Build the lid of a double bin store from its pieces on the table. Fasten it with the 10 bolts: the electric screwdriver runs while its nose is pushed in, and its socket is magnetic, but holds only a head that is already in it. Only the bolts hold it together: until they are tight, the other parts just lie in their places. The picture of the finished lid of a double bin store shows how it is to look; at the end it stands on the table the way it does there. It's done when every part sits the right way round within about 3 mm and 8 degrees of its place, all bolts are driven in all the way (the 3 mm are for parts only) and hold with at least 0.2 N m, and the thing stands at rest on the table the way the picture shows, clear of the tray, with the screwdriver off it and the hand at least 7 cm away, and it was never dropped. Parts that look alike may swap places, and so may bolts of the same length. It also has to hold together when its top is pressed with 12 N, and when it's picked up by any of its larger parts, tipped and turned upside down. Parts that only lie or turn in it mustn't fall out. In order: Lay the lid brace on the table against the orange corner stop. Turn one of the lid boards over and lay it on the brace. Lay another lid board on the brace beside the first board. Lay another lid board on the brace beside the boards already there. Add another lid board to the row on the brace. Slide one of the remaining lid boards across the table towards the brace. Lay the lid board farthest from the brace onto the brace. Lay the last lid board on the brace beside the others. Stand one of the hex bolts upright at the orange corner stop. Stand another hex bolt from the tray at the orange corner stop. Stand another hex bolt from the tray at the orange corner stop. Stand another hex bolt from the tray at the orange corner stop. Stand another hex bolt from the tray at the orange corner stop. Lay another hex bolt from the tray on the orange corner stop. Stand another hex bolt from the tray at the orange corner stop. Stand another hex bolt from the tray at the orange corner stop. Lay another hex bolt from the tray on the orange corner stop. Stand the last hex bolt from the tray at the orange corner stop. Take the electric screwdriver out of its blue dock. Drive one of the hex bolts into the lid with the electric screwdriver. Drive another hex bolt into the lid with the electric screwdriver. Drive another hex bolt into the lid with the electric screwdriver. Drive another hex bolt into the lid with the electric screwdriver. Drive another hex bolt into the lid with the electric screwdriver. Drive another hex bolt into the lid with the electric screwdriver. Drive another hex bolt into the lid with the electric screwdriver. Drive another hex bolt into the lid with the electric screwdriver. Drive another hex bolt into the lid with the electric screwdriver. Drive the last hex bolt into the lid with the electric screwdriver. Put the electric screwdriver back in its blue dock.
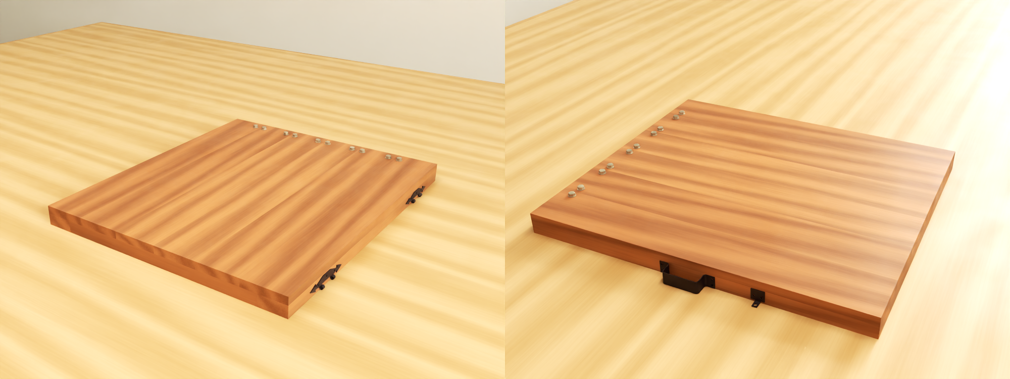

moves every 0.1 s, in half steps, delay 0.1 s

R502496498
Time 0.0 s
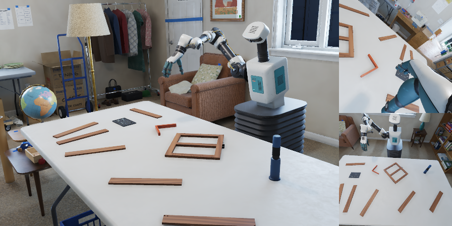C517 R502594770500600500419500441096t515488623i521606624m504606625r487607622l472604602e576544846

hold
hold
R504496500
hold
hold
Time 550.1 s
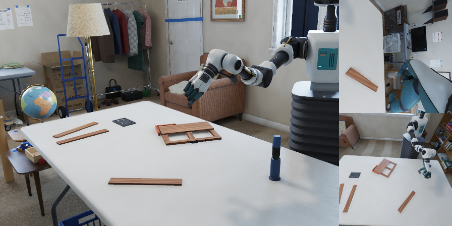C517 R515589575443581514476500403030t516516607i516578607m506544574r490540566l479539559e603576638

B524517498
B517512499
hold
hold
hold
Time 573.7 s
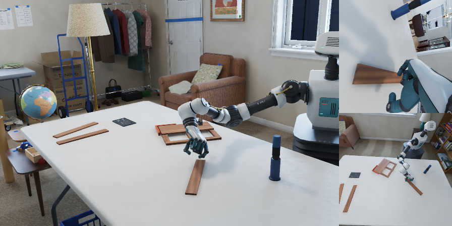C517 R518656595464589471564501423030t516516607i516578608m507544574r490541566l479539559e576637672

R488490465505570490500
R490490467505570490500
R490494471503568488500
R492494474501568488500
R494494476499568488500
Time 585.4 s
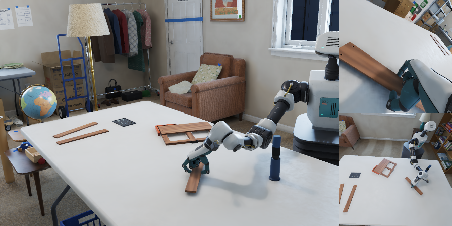C517 R520666578500600500402500521025t517520607i516575607m507545563r490543556l478542551e600645625

R494450526500488500500
R487452541498480500500
R483464549498476500500
R485476545500474500500
R489486539502476500500
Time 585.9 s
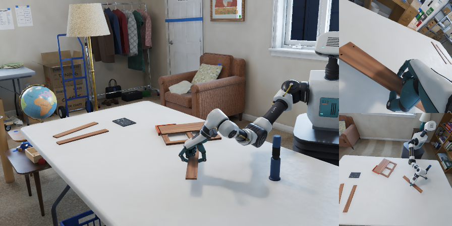C517 R517657586500600500400500505025t517520607i516575607m507545563r490543556l478542551e594646634

R490488535500478500500
R492492531500482500500
R492494527500486500500
R495496520500490500500
R497496514498494500500
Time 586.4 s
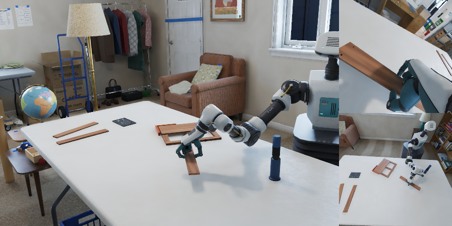C517 R514657593500600500400500490025t517520607i516575607m507545563r490543556l478542551e590648643

hold
R502496504
hold
hold
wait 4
Rt500511497 B494502501
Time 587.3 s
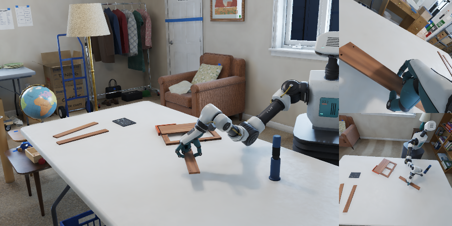C517 R514657594500600499401500489025t517520607i516575607m507545563r490543556l478542551e589649645

B487504502
B485504502
hold
hold
hold
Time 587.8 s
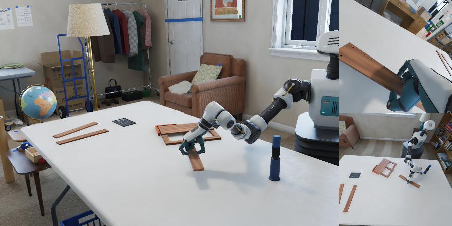C517 R518656598500600499401500489025t516520607i516575607m507545563r490543556l478542551e593648648

R500500496
hold
hold
hold
hold
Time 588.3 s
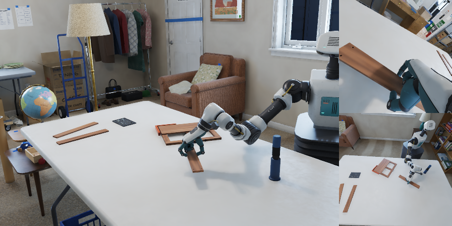C517 R517656597500600499401500489025t516520607i516575607m507545563r490543556l478542551e592649648

hold
hold
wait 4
R502490502
R502478502e502480498
R502462502e506462500
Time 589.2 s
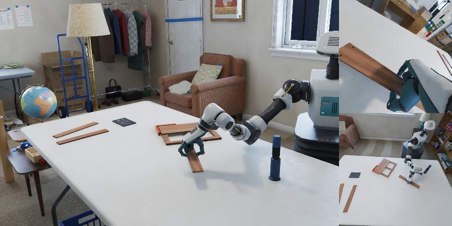C517 R517656597500600499401500489025t516520607i516575607m507545563r490543556l478542551e592648648

R504450502498500502500e510446499
R504446502e512436499
R504440502e514426499
R502432502e514414497
R504428500e516406499
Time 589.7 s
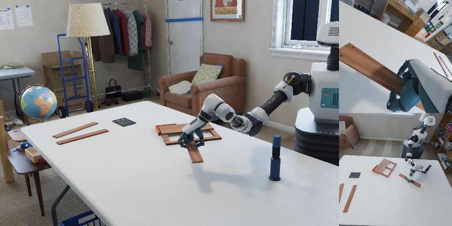C517 R517643597499600499401499489025t516520607i516575607m507545563r490543556l478542551e595632647

R502422500e518394501
R504420502e520386505
R504422502e523380509
R504422502e527374512
R504428502e527370516
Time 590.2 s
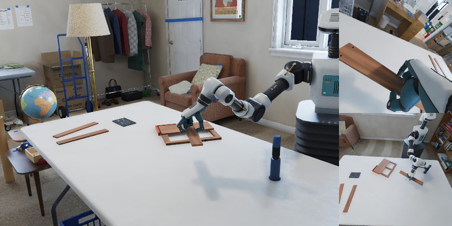C517 R517624597500600499401500489025t516520607i516575607m507545563r490543556l478542551e596612645

R504432502e527372520
R506440502e530376524
R506448502e528382526
R506458502e528394526
R506468502e524406526
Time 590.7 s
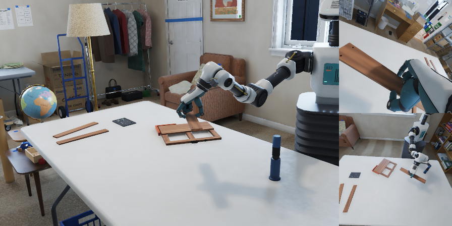C517 R517609597501600499401501489025t516520607i516575607m507545563r490543556l478542551e598595644

R506480502e522422525
R506492504500500502500e518442523
R506498504500500502500e513458519
Re509470513
hold
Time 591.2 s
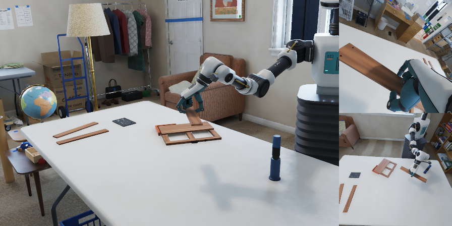C517 R517606597500600500401500489025t516520607i516575607m507545563r490543556l478542551e601586647

hold
hold
hold
hold
hold
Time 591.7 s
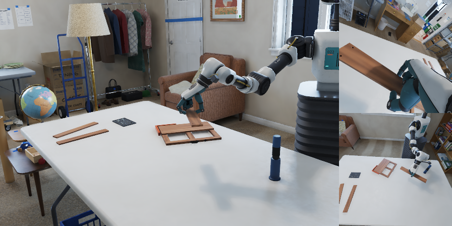C517 R517607597500600500401500489025t516520607i516575607m507545563r490543556l478542551e601586647

hold
R503496508
R503502522
R505512540500504500500
R504518556500512500500
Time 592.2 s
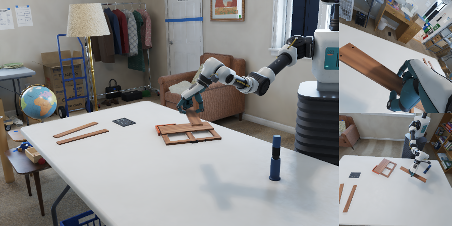C517 R517608599500600500401500489025t516520607i516575607m507545563r490543556l478542551e601589651

R505524570500520500500
R505528582500526500500
R506532588500532500500
R506534592500536500500
R508536592500538500500
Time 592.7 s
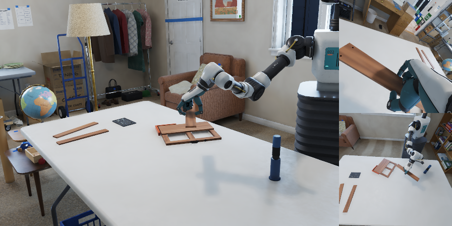C517 R517616618499600499401499510025t516520607i516575607m507545563r490543556l478542551e599599668

R508536592500540500500
R508536590500540500500
R506536588500538498500
R508536588502538498500
R508536588502538498500
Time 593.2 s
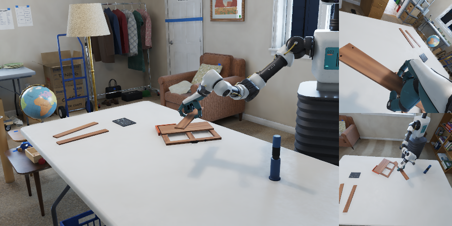C517 R518626641499600499410500543025t516520607i516575607m507545563r490543556l478542551e597602687

R506536586500538500500
R504538586500538500500
R506538586500538500500
R508540588502538500500
R506542588502540500500
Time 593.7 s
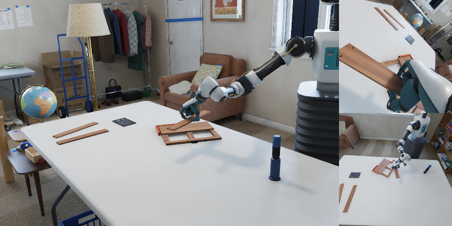C517 R519637662499600500429500570025t516520607i516575607m507545563r490543556l478542551e595599704

R504544588500538500500
R502546586500536500500
R503544580500534500500
R505544570500532498500
R506538562500526500500
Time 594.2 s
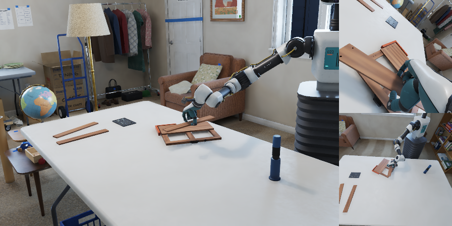C517 R519650683499600500454500589025t516520607i516575607m507545563r490543556l478542551e595595713

R508538554500522500500
R505534546500516500500
R504532536502512500500
R504526526502506500500
R505522518
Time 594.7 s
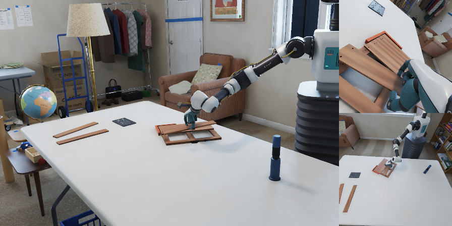C517 R520660695500600500469500595025t516520607i516575607m507545563r490543556l478542551e597597714

R503516510
R504512504
hold
hold
hold
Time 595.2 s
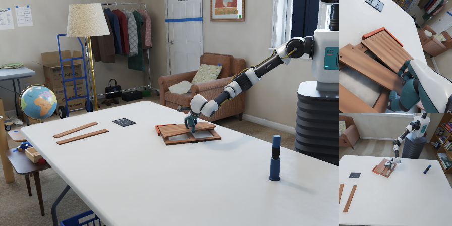C517 R520664697500600501469499595025t516520607i516575607m507545563r490543556l478542551e598598714

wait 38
Rt501511497
hold
hold
hold
hold
hold
hold
hold
hold
hold
hold
hold
hold
hold
hold
hold
hold
hold
R506500500498502504500
R508504497496502506500
R508508497497502508500
R508510499497500508500
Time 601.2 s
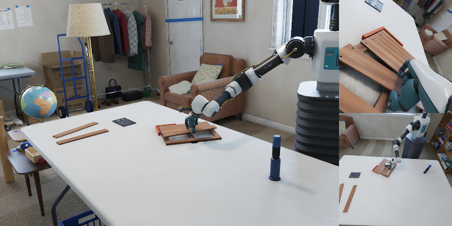C517 R521665697497600499470500595025t516520607i516575607m507545563r490543556l478542551e598598715

R506510500498500504500
R504508500
R502504500
R504502502
hold
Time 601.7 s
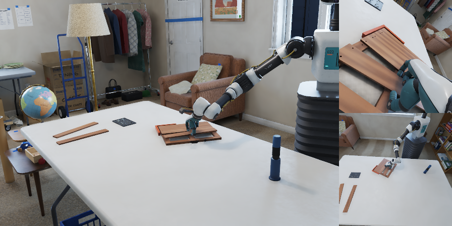C517 R521668697495600498470500595025t516520607i516575607m507545563r490543556l478542551e599600715

R504498502
hold
R502498500
R502498500
hold
